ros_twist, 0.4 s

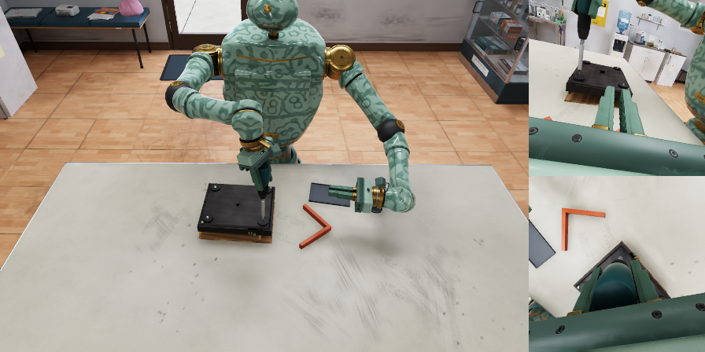R 616 -16 249, 13 21 -97, 85 -53 0, 37. L 547 199 149, -16 -99 0, -99 16 1, 9. Base. Camera 1397 13 991, -73 -3 -68, -3 100 0

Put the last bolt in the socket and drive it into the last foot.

right_twist: {linear: {x: 0.000, y: -0.002, z: -0.018}, angular: {x: 0.00, y: 0.00, z: 0.00}}
right_gripper: {position: 0.027}
left_twist: {linear: {x: 0.000, y: 0.000, z: 0.000}, angular: {x: 0.00, y: 0.00, z: 0.00}}
left_gripper: {position: 0.009}
cmd_vel: {linear: {x: 0.000, y: 0.000}, angular: {z: 0.000}}
